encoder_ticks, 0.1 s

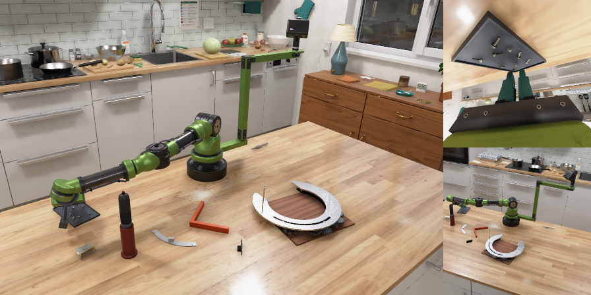R joints 63 92 -85 31 -3 122 61, -33 -542 40, -71 25 -65, -33 -94 0, 12. Camera 1101 -796 747, -71 56 -42, 61 79 3
2762,3093,1083,2404,2017,3438,2745,12

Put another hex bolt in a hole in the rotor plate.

2767,3096,1086,2399,2019,3438,2749,12
